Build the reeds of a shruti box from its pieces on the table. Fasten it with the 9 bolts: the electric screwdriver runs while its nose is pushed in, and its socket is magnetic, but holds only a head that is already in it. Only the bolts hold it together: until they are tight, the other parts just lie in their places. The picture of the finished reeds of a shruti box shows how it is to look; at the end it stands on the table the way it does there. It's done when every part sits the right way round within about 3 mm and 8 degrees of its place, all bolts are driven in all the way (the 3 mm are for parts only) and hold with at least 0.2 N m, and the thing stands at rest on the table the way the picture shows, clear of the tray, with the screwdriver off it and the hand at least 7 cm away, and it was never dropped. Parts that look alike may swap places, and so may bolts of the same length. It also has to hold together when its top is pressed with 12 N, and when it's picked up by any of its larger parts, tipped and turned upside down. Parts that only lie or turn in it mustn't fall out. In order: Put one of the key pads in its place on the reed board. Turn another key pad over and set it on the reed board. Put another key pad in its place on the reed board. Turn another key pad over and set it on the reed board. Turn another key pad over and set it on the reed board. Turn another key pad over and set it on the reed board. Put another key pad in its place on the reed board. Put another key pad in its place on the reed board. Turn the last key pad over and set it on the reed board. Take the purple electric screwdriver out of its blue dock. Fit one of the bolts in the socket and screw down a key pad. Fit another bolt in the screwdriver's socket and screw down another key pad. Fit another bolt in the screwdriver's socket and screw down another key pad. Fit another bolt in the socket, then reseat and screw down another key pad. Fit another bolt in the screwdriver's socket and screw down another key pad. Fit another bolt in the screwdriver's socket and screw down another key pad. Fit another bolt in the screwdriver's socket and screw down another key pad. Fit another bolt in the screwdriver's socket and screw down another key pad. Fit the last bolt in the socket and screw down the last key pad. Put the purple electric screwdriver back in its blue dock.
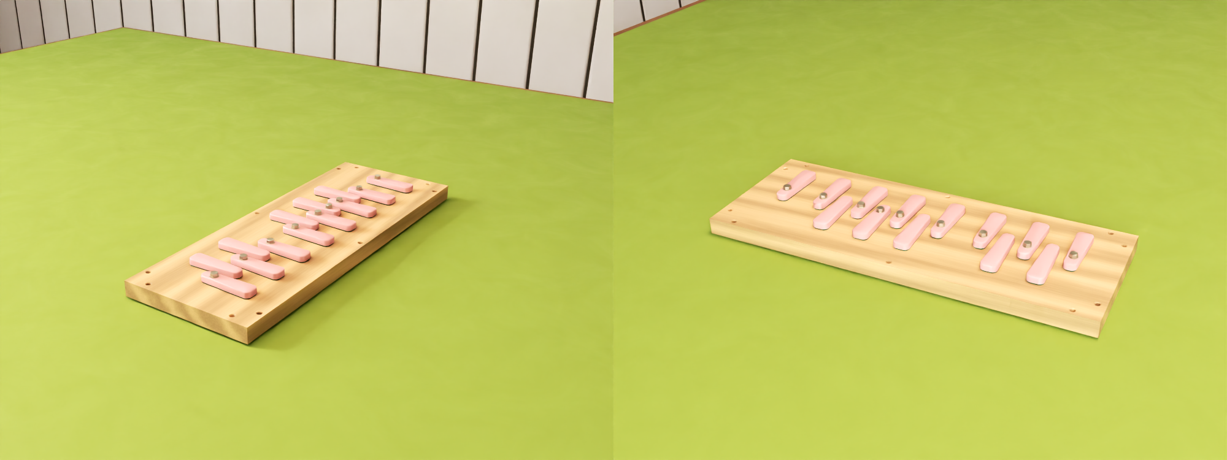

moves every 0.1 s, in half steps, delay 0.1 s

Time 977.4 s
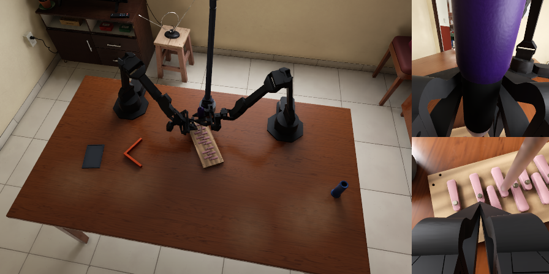C557 R489842489560580502511494401000 L484802480401496487487505599029

L502522501
hold
hold
hold
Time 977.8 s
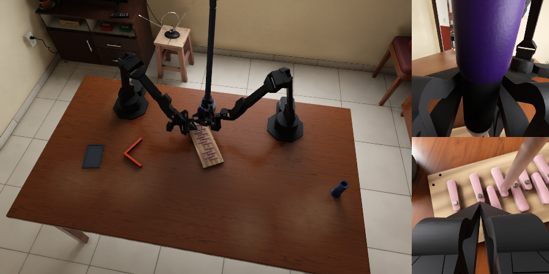C557 R489842489560580502511494401000 L484802480401497487487505599029

hold
L503520502
L503522502
hold
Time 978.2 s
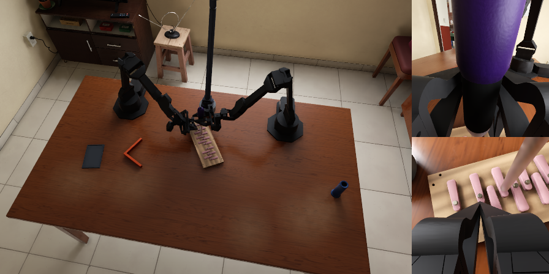C557 R489842489560580502511494401000 L484802480401497487487505599029

hold
hold
hold
hold
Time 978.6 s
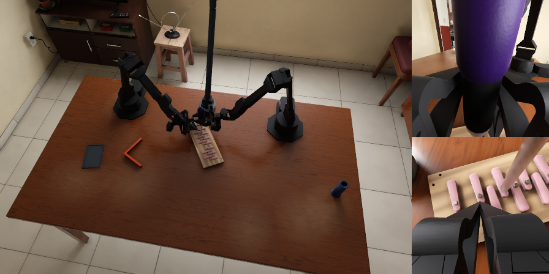C557 R489842489560580502511494401000 L484802480401497487487505599029

L502522501
hold
L503520502
hold
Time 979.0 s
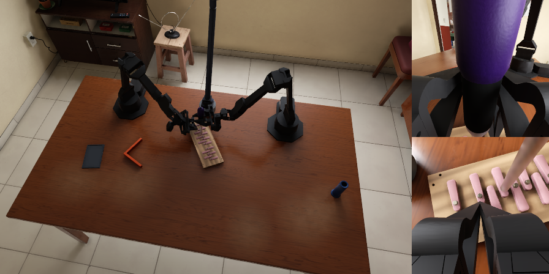C557 R489842489560580502511494401000 L484802480401497487487505599029

hold
L502520504
hold
L503522502
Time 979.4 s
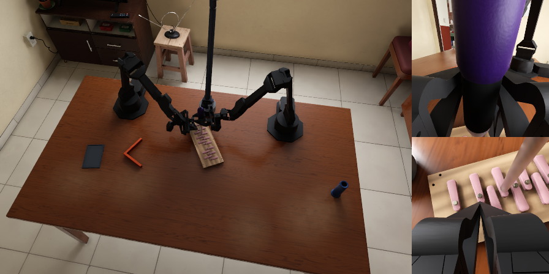C557 R489842489560580502511494401000 L484802480401497487487505599029

hold
hold
hold
hold
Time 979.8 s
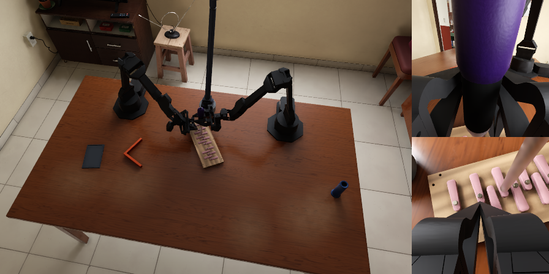C557 R489842489560580502511494401000 L484803480401497487487505599029

hold
L503522502
hold
hold
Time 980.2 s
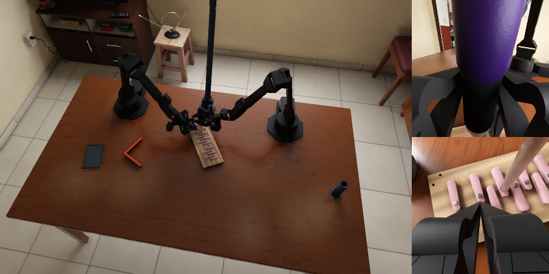C557 R489842489560580502511494401000 L484803480401497487487505599029

hold
hold
hold
hold
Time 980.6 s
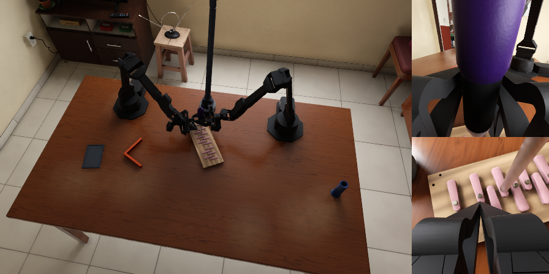C557 R489842489560580502511494401000 L484803480401497487487505599029

hold
hold
hold
hold
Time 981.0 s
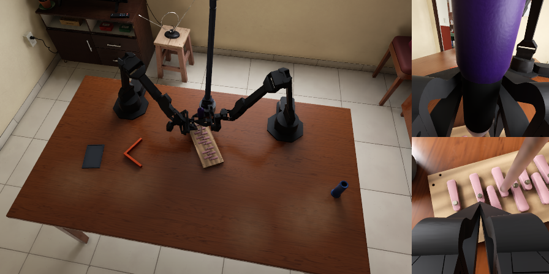C557 R489842489560580502511494401000 L484803480401497487487505599029

hold
L502508501499502497500
L499470502498502506500
L497436501498500513500
L498420496
L497410493
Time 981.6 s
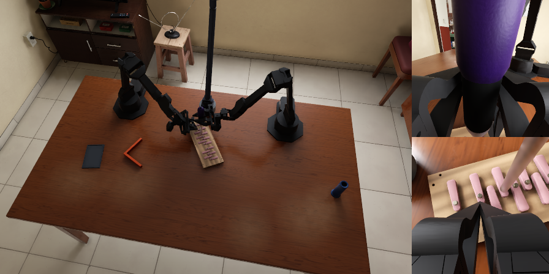C557 R489842489560580502511495401000 L484802481401497487487506599029

L499390494500500514500
L499384494
L499392494
L498404496500500514500
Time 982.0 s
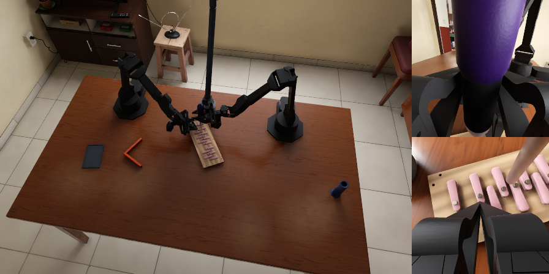C557 R489842489560580502511495401000 L484794480401497488487506599029

L499416494
L499424494
hold
hold
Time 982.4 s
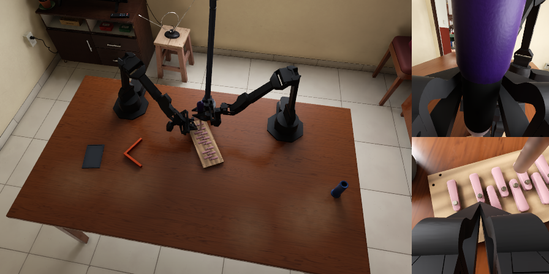C557 R489842489560580502511495401000 L484790480401497488488505599029

hold
hold
hold
hold
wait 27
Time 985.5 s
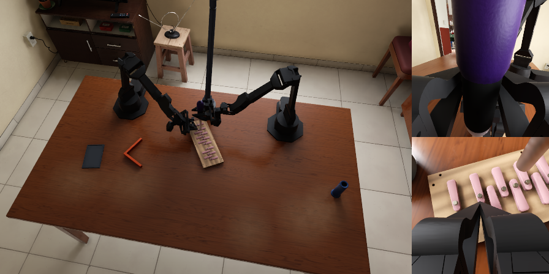C557 R489842489560580502511494401000 L484790480401496488488505599029

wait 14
R493502495 L503444492
R497478493498502499500 L505446479498496513500
R498446492496502495500 L511446456499490512500
R501402488494498491500 L519446423499482512500
R496370478485490490507 L528446393498476511500
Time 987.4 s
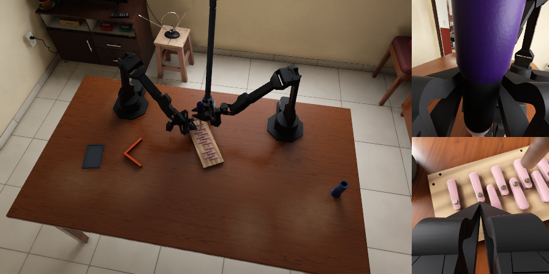C557 R488841489559581502510495401000 L484790478401497486486505599029

R476374457469470496500 L539446369498470511500
R450398439454450503508 L548446356498466511500
R425428429446438509500 L556442354498466511500
R410444426442432514504 L564442357496466509500
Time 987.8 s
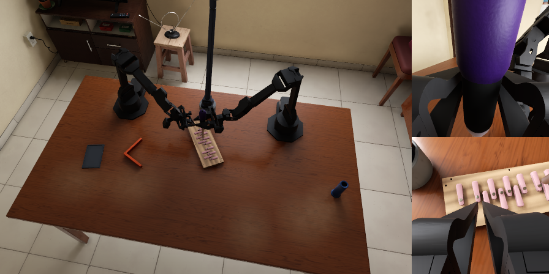C557 R482827485557582502529482406006 L489788458404497471471505596029

R403452429444432515500 L570444359496466509500
R397452434446430519503 L577446364496466509500
R391452437448428523500 L585446366494466508500
R383452437451428525503 L590446370493466510500
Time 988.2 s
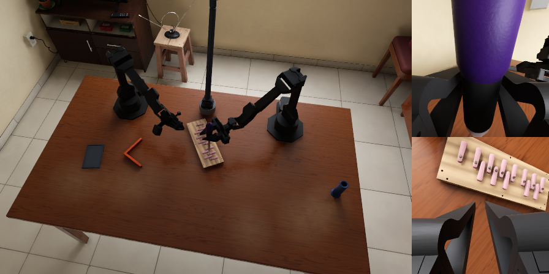C557 R466824475547588500566464433013 L499786436411497454454505589029

R375452438455428527500 L594444373493464510500
R368454441460428530504 L598446378494464508500
R362452446463428533500 L604446384494466508500
R361450455468430536503 L609446391493466507500
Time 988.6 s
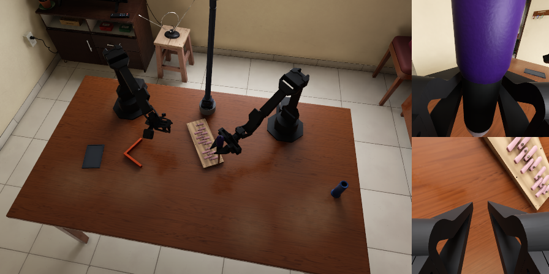C557 R446821468532595497592468476020 L513785415422497438438505578029

R357446465472432537500 L617446394492466509500
R360446474479436537500 L622446400492466509500
R374448479485446533500 L626448405493466507500
R393454482489456526503 L632448411493464507500
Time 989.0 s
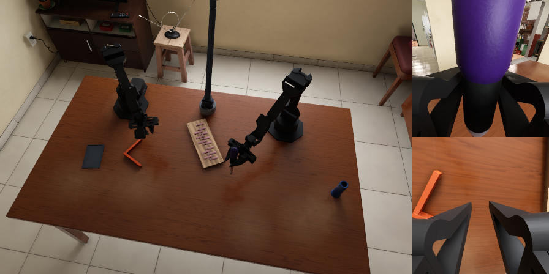C557 R423816464513599496598488517023 L531783398434497425424505565029

R420460486491468520500 L636446419493464507500
R442464489493478514500 L639444425491464506500
R462468488493486507500 L646446433491466506500
R476472489492492504500 L648448439491466503500
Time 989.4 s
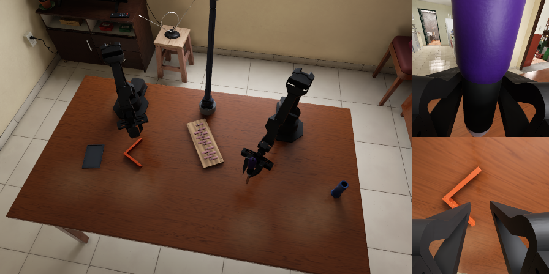C557 R411813463502600497594499535026 L551782384450497413413504550029

L651448446491466503500
L651446453491464503500
L650446462491464503500
R498476492492500497500 L651444471491464503500
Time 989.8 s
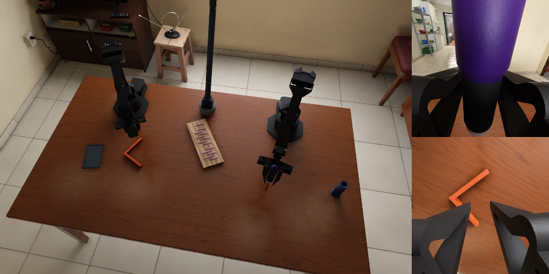C557 R408813463500600497593501537026 L574780375467498406406505532029

L654444477491464503500
L657444484491464503500
R500478490 L658448492489464502500
L658448500490464500500
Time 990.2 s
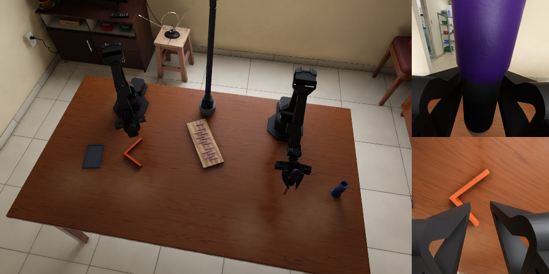C557 R408813463500600496593501538026 L598778370486498401401504514029

L658448507488464499500
L656448513490464500500
L655448522488466499500
L654448531489466498500
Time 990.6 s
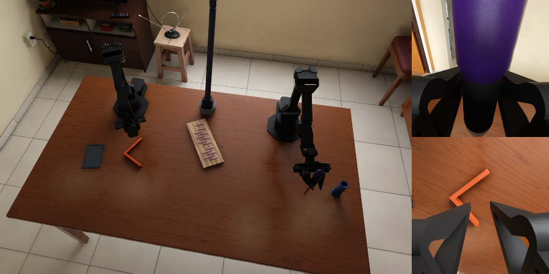C557 R408813463500600496593501538026 L623777369506498400400504494029

L651448538489464498500
L645450546491464499500
L641450553491464499500
L634450556489466498500
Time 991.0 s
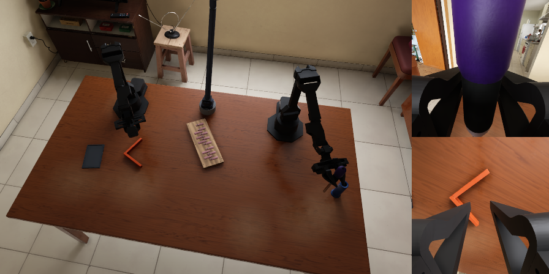C557 R408813463500600496593501537026 L647775374525498403403504475029

L620450556491470496500
L597454552491476496500
L570456543492482494500
L547456535491488496500
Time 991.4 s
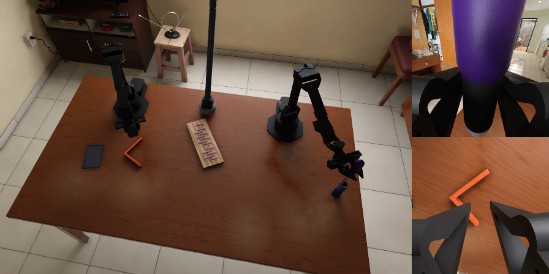C557 R408813463500600496593501537026 L666773381540498408408504460029

L529458525491492496500
L518458520491494496500
hold
hold
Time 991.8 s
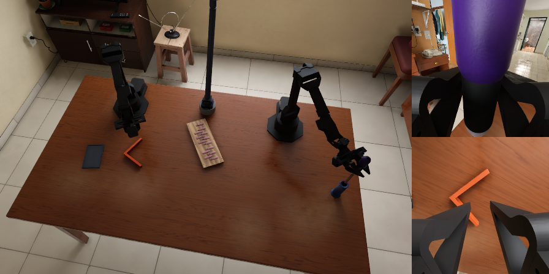C557 R408813463500600496593501537026 L671773384544498410410504456029

hold
hold
L500458510
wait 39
L503470507
L505490503493498495500
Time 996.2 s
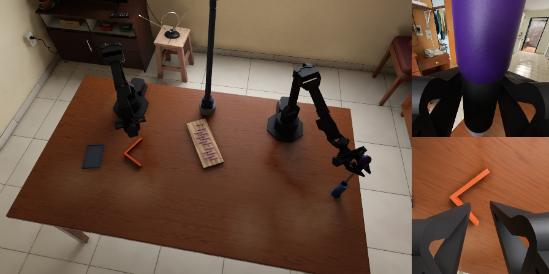C557 R408812463500600496593501537026 L671773384544498410410504456029

L506510502495498497500
L507530500
L504540501
L503542502
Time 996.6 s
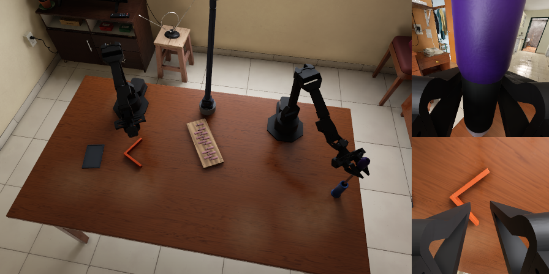C557 R408812463500600496593501537026 L671779384545498411411504455029

L503548502
L503558502
L503562502
L503556502
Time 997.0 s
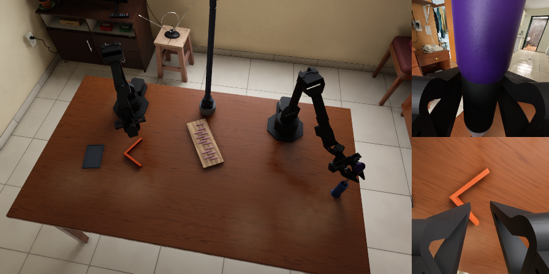C557 R408812463500600496593501537026 L671791384545498411411505455029

L506544502
L506528502
L506516502
L504510501
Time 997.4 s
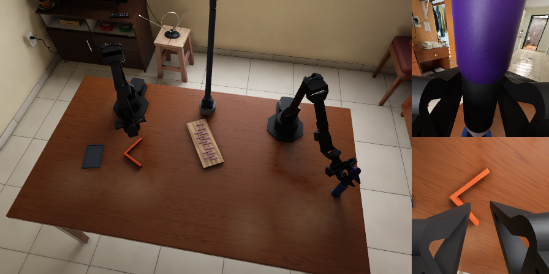C557 R408812463500600496593501537026 L671800384545498411411505455029

L504504501
L504498501
L504492501
hold
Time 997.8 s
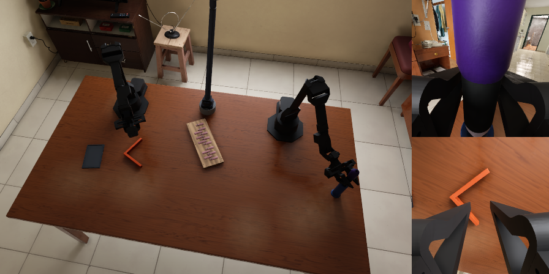C557 R408812463500600496593501537026 L671803384545498411411505455029

hold
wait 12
L504482501
L504488501
L503492499
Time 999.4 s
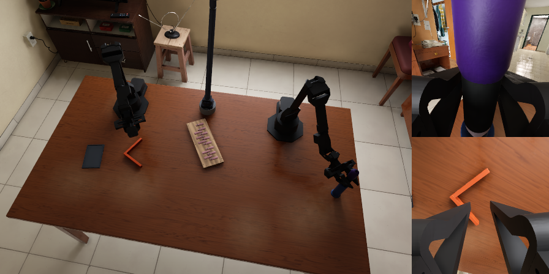C557 R408812463500600496593501537026 L672803384545498411411505455029

L503496499
L503496499
hold
hold
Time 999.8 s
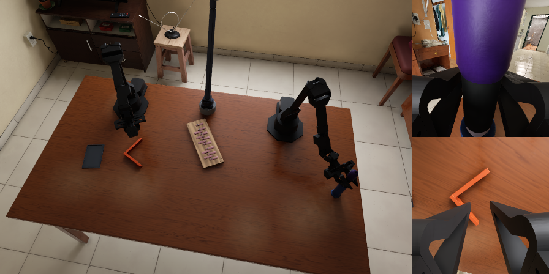C557 R408812463500600496593501537026 L672806384545498411411505455029

hold
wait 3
L503486499
L503488499
L503492499
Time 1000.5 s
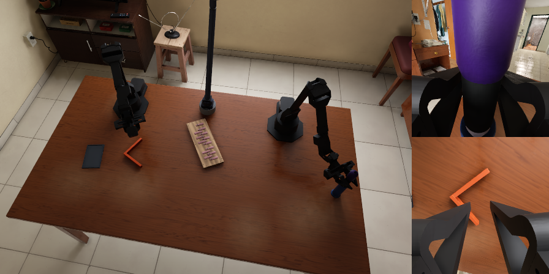C557 R408812463500600496593501537026 L672806384545498411411505455029

L503492499
L503492499
hold
hold
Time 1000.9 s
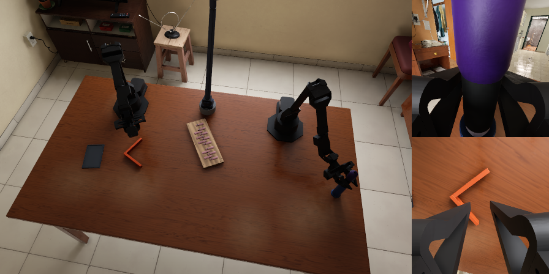C557 R408812462500600496593501537026 L672806384545497411411505455029

hold
hold
L503490499498500499527
hold
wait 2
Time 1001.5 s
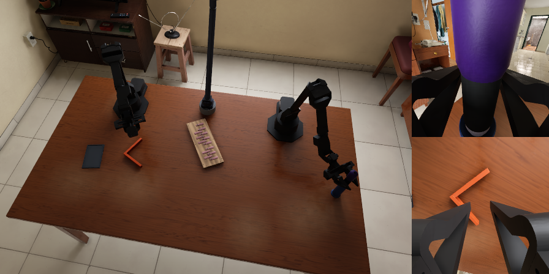C557 R408812462500600496593501537026 L671807384544498410411505455049

L504486501496498499500
hold
hold
hold
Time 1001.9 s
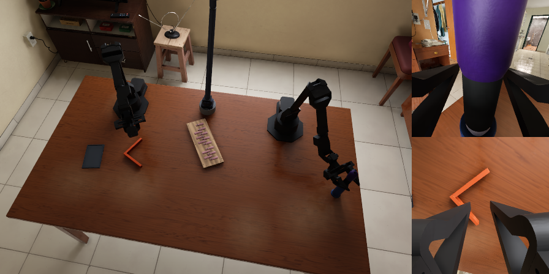C557 R408812462500600496593501537026 L672807384545498411411504455056

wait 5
L499480504495500497500
L496470517493500495500
L486468534
L478466550
L470470564
